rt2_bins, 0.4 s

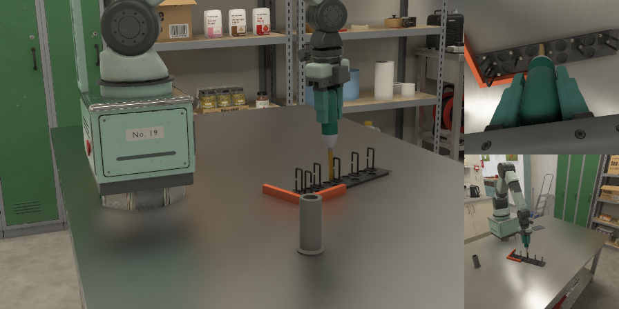R 420 -93 164, 5 1 -100, 92 38 5, 36. Camera -203 -1332 449, 29 92 -26, 95 -31 -3

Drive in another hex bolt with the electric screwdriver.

0 126 122 132 135 122 128 184
